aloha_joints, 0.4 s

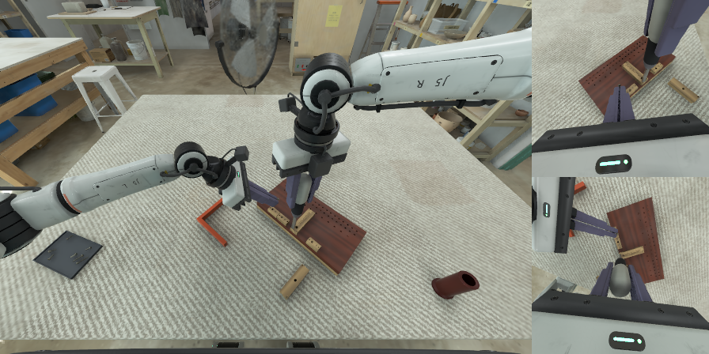R joints 110 27 -105 107 -75 79 57, 406 -79 194, -1 0 -100, 34 -94 0, 34. L joints 62 37 -77 103 -97 50 -21, 464 -19 102, 11 -67 -74, -98 -20 3, 2. Torso joints 349. Base. Head 0 48. Camera 148 0 556, 67 0 -74, 0 -100 0
[1.088, 0.645, -1.343, 1.789, -1.691, 0.879, -0.363, 0.01, 1.913, 0.463, -1.839, 1.868, -1.301, 1.380, 0.987, 0.27, 0.349, 0.000, 0.000, 0.000, 0.000, 0.837]

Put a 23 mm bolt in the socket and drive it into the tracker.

[1.049, 0.478, -1.347, 1.657, -1.748, 0.781, -0.390, 0.00, 1.910, 0.463, -1.843, 1.870, -1.307, 1.376, 0.990, 0.00, 0.349, 0.000, 0.000, 0.000, 0.000, 0.838]
